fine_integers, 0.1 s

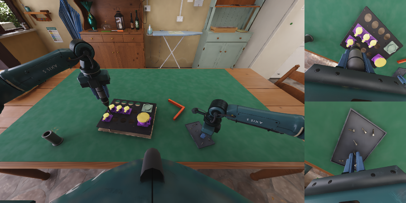R 384 -280 16, -3 -5 -100, 83 -55 0, 8. L 489 243 209, 0 0 -100, 27 -96 0, 35. Base. Head 0 44. Camera 112 0 534, 72 0 -70, 0 -100 0
38438,-27964,1558,27437,14756,-818,775,48884,24298,20884,-31117,-4243,-50,3485,0,0,0,6,7690

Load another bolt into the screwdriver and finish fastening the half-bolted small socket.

38436,-27968,1555,27440,14758,-810,0,48873,24286,21011,-31119,-4244,-63,2545,0,-5,0,7,7683
